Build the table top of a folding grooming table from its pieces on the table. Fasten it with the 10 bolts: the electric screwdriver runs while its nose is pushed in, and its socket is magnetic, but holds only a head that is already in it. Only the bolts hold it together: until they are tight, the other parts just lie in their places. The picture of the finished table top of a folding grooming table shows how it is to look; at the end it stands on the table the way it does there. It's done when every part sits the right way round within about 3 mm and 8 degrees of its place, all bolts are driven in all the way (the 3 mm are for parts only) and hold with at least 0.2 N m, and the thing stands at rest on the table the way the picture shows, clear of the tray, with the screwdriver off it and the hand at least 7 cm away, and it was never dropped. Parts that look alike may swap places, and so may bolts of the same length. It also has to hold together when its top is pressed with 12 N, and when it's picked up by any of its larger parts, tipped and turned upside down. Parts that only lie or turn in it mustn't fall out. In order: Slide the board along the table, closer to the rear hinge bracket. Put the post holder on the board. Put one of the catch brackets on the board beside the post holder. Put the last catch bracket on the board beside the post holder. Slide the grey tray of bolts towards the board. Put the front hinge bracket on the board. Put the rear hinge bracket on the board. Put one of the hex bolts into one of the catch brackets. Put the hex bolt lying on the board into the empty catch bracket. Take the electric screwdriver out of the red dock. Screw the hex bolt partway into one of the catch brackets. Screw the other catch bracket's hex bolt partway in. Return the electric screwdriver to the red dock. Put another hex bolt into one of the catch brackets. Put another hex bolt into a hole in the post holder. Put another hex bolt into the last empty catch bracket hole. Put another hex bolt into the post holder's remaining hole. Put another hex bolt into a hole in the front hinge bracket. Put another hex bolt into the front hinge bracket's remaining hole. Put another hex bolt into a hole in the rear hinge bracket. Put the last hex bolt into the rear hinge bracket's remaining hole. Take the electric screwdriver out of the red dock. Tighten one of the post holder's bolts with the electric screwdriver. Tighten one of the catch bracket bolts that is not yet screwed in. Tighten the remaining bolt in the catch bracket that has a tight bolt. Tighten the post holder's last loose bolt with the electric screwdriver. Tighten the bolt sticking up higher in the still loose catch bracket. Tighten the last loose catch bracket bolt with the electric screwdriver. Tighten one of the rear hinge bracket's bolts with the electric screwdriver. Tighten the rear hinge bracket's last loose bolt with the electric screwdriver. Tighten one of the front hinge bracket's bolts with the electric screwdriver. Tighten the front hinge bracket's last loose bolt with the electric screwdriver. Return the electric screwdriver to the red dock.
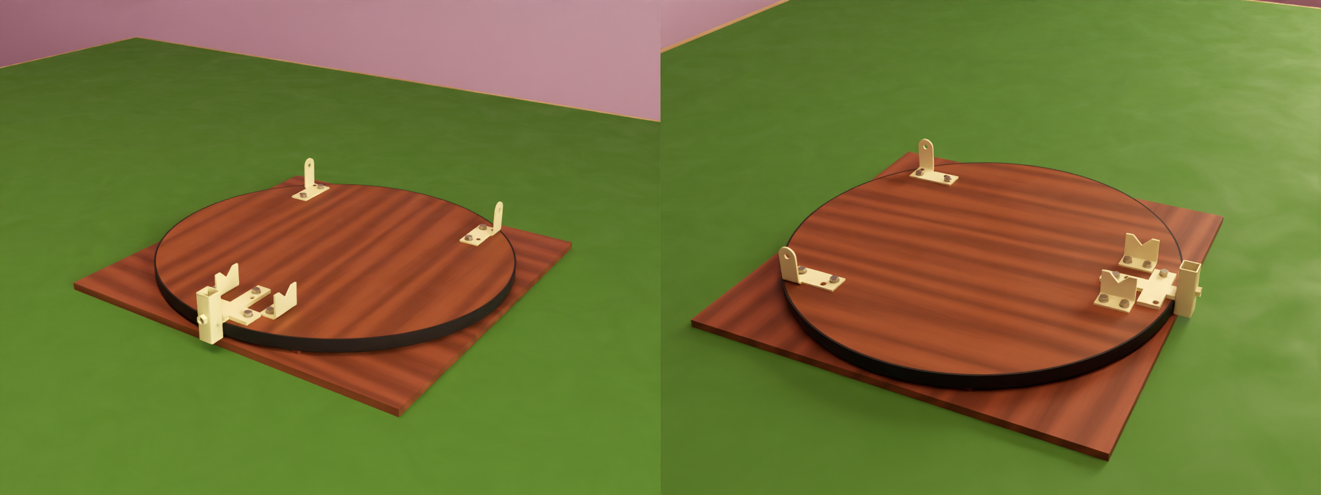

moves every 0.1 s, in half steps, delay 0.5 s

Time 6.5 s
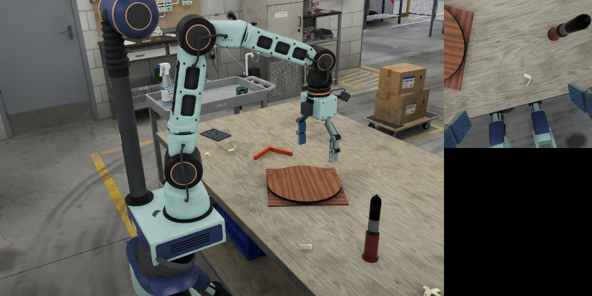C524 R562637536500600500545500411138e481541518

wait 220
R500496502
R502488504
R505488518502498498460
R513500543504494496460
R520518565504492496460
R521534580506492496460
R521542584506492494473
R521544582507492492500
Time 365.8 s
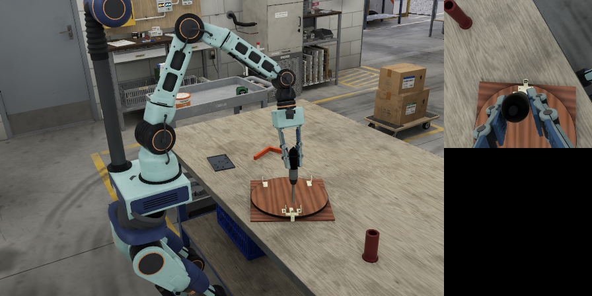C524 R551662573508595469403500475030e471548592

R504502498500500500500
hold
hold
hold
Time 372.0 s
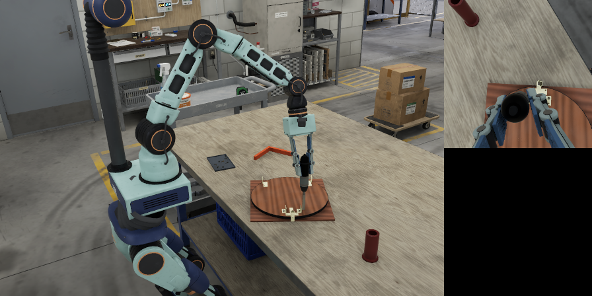C524 R560669571507595469403499475030e481554595

R504488498
R502482498
R500480500
hold
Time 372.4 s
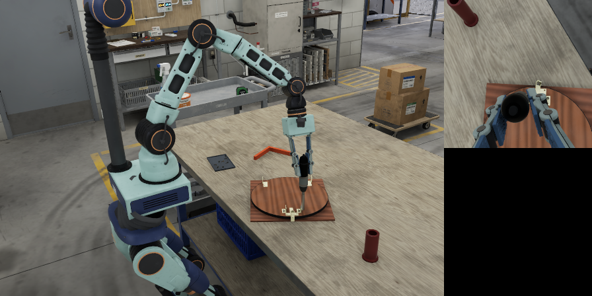C524 R559669571507595469403499475030e480554595

hold
hold
hold
hold
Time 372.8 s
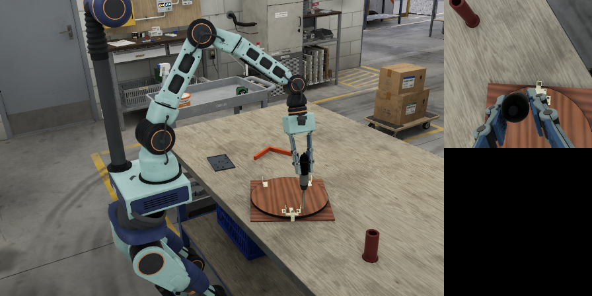C524 R560667571507595469403499475030e479553594

hold
R498498500
R484500493
R473502488
R479500491
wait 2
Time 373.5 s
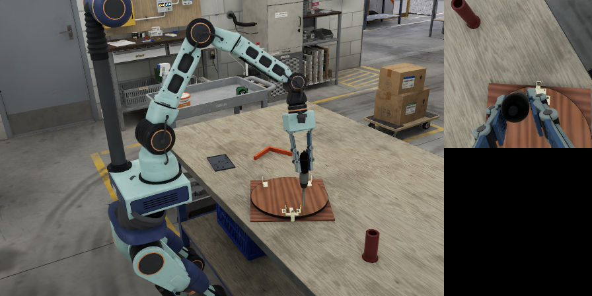C524 R560665571507595469403499475030e479553594

hold
hold
hold
hold
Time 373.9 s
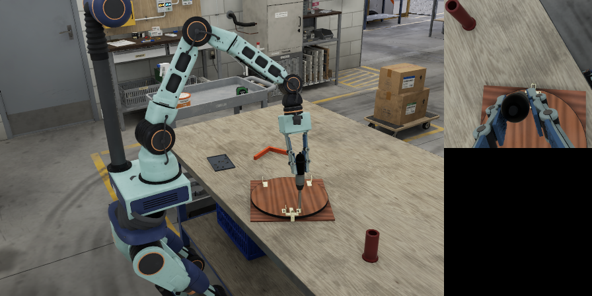C524 R556666570508595469403500475030e476551593

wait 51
R498500502
R497500508
R497500512
R497510512
R498518506e508504499
R500516502
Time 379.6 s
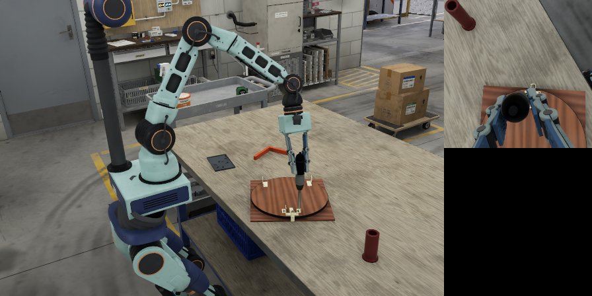C524 R556666570507595469403499475030e476551593

R500508500
hold
R500500500
R500500500
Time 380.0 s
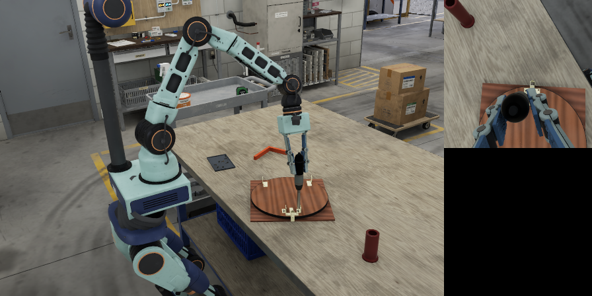C524 R555668572507595469403499475030e476552594

hold
hold
hold
hold
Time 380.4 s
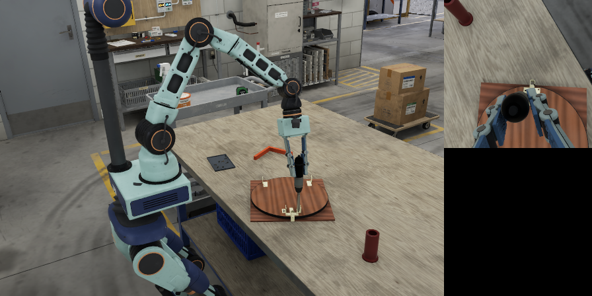C524 R555669572507595469403499475030e478552594

hold
hold
hold
hold
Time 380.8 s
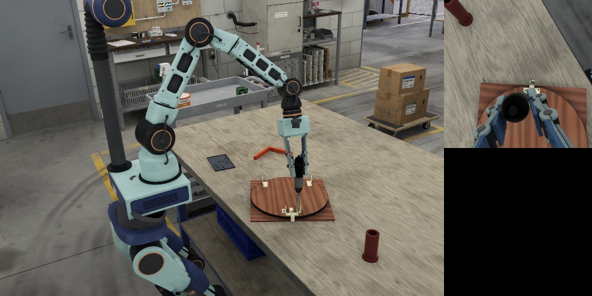C524 R555670572507595469403499475030e478552594

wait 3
R500500500
R498500500
R496500500
R496500500
hold
hold
R498500500500496500500
R498500500502490500500
R500500498502482502500
R500500498502472502500
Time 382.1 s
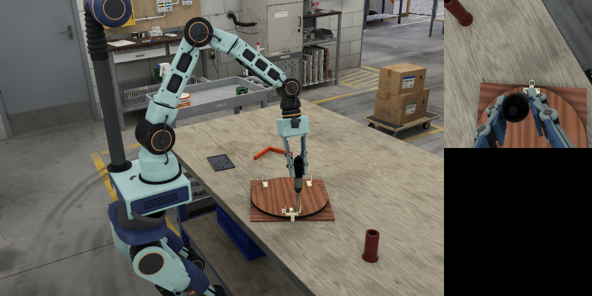C524 R555670572508595469403500475030e477552593

R500500500500466502500
R498500500500464500500
R498500500500466500500
R498500500500472500500
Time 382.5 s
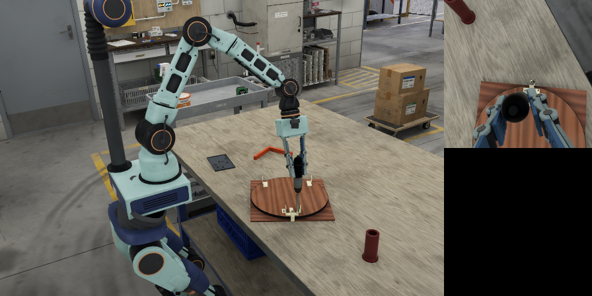C524 R554670572509595470405500470030e477551593

R500500498502494502500
R502500496504520502500
R502500496504536502500
R500500498502538502500
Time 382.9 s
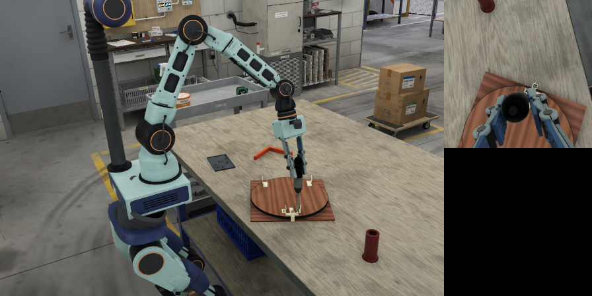C524 R554670571517595473415500447030e474549590

R500500498500538502500
R500500498500538500500
R500500500500536500500
R500500500500536500500
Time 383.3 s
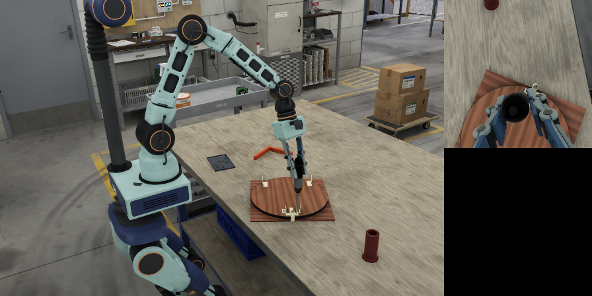C524 R555670571515595474414500448030e473549588

R500500502500536500500
R500500502498538500500
R500500504496536500500
R500500506496534500500
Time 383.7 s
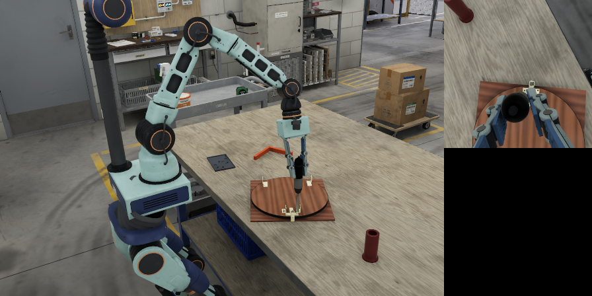C524 R555670571507596472403500475030e477551592

R500500504498514500500
R500500500500490500500
R500500498500472500500
R498500500500464500500
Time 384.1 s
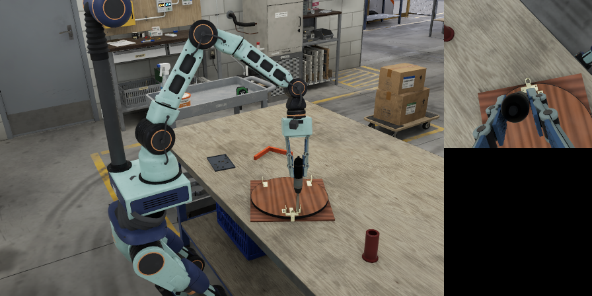C524 R555670571499595470400499503030e481555595

R500500500500464500500
R500500500500466500500
R500500502500474500500
R500500502500482500500
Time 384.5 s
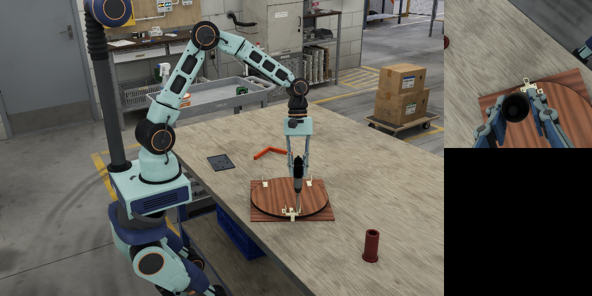C524 R555670572497595469400499506030e483556597

hold
hold
hold
R500500500500498500500
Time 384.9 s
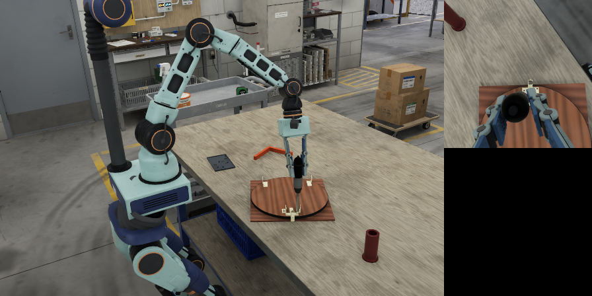C524 R554670572506595469402500480030e479553595

hold
hold
hold
hold
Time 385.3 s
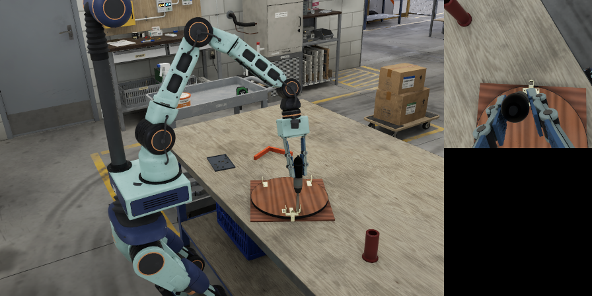C524 R555670572507595469403499476030e477552594

hold
hold
hold
hold
hold
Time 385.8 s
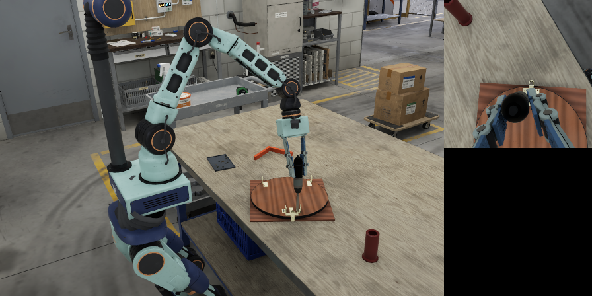C524 R555670572508595469403499475030e477552594

hold
R502500500
R504498500
R506498500
hold
R504498500
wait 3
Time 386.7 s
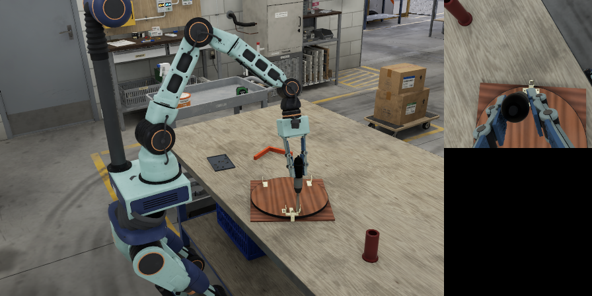C524 R555670572507595469403499475030e478552594

hold
hold
hold
hold
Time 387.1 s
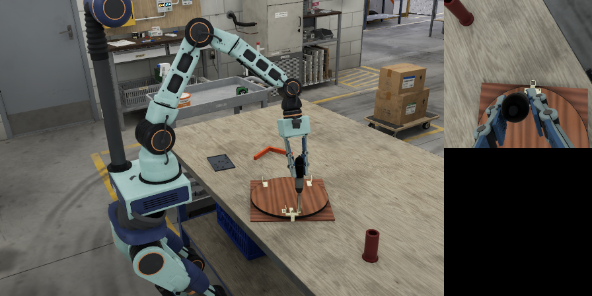C524 R556670572508595469403499475030e478552594

hold
hold
hold
hold
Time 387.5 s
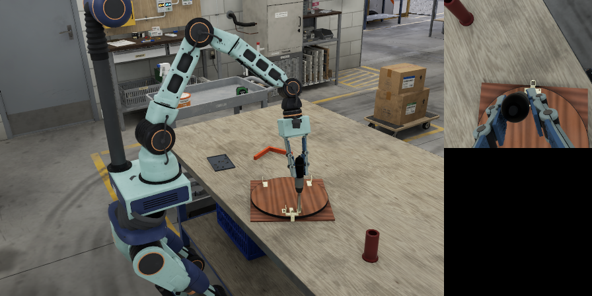C524 R556670572508595469403499475030e478552594

hold
R500500502
hold
hold
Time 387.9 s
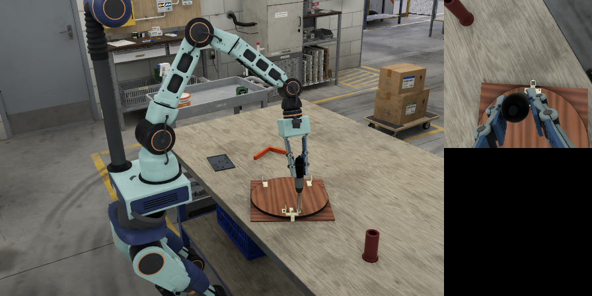C524 R556670572508595469403499475030e478552594

R500498500
hold
hold
hold
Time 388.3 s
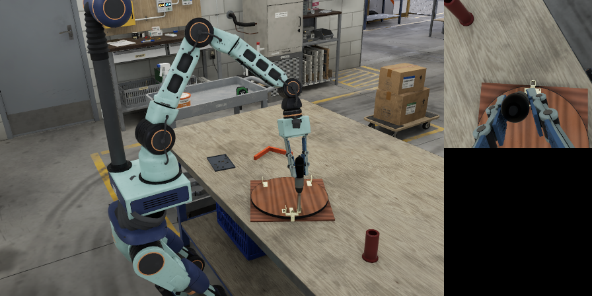C524 R556670572508595469403499475030e478553594

hold
hold
hold
hold
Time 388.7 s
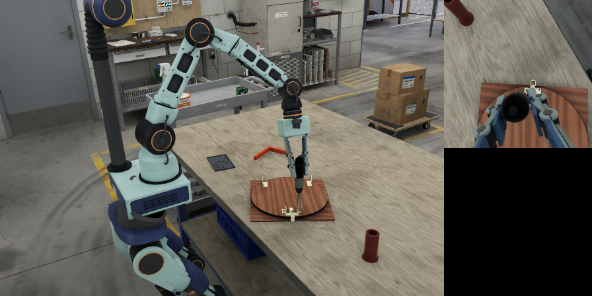C524 R556670572507595469403499475030e478553594

hold
hold
hold
hold
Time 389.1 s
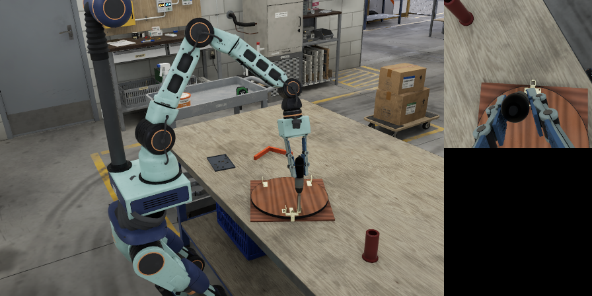C524 R556670572507595469403499475030e478553594

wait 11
R500500500
R498502500
R498504500
R500508500
R500510500
R500510500
R500510500
R500512500
R500512500
hold
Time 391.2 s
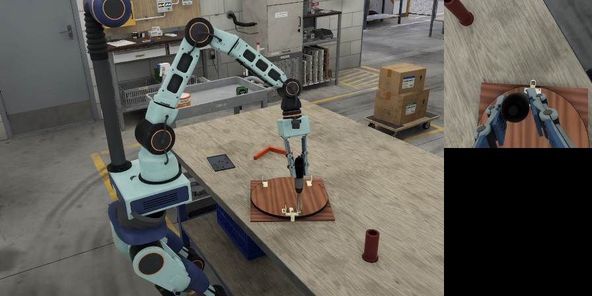C524 R555670572508595469403500475030e478553594

hold
hold
hold
R498510500
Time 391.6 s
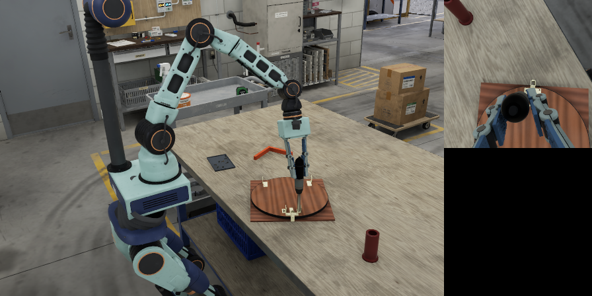C524 R556671572507595469403499475030e479553594

hold
hold
R500510500
hold
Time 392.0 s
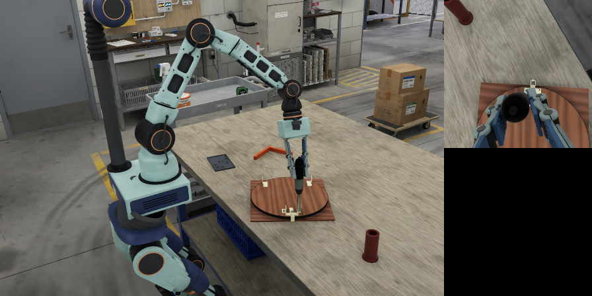C524 R556671572507595469403499475030e479553595

hold
hold
hold
hold
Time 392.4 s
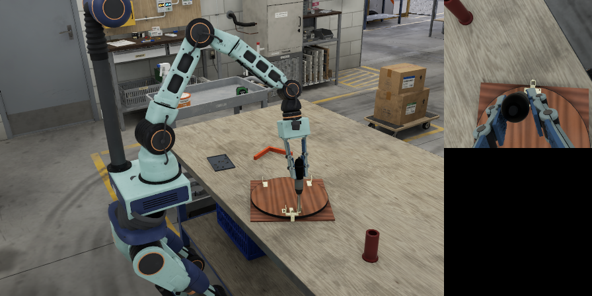C524 R555671572508595469403500475030e479553595

R500502500
R500496500
R498496500
hold
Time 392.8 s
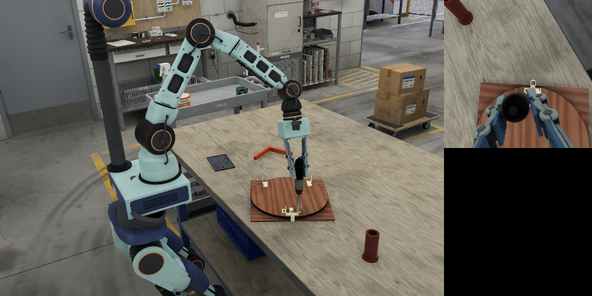C524 R555671572508595469403499475030e479553595

hold
R500500500
hold
hold
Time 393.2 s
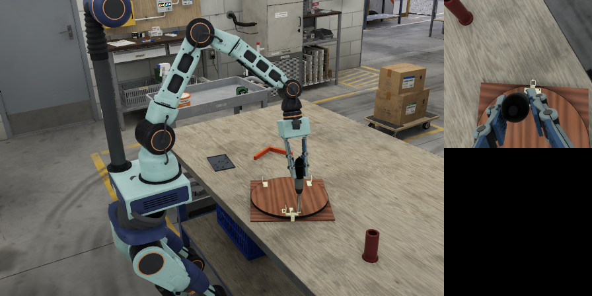C524 R556671572507595469403499475030e479553594

hold
hold
hold
hold
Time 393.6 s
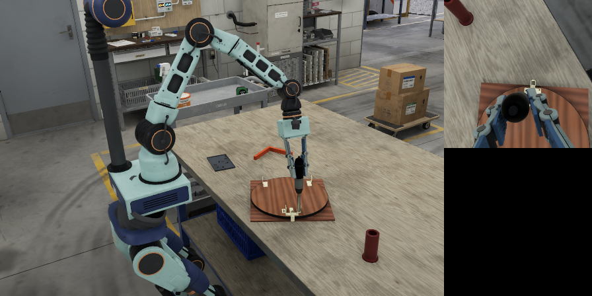C524 R555671572508595469403500475030e478553594

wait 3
R500498500
R500496500
R500494500
R500492500
R500490500
hold
hold
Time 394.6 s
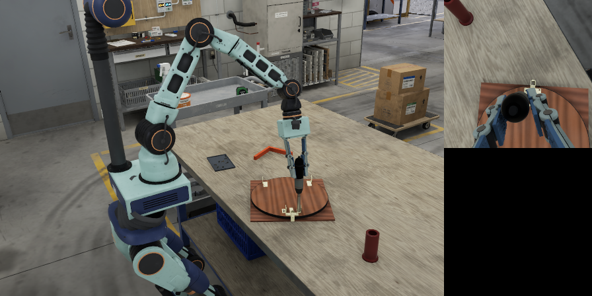C524 R555671572508595469403500475030e478553594

hold
R500498500
hold
hold
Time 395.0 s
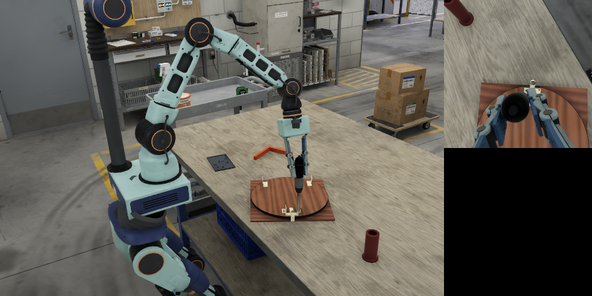C524 R555670572507595469403499475030e478552594

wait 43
R500494500
R498488500
R492482499
R482480499
R470486498
R460494495
R456498495
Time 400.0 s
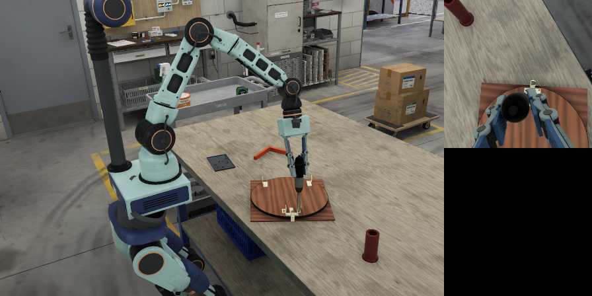C524 R555669572507595469403499475030e478552594

R458500497500502502500
R468500498
R480498499
R490498497
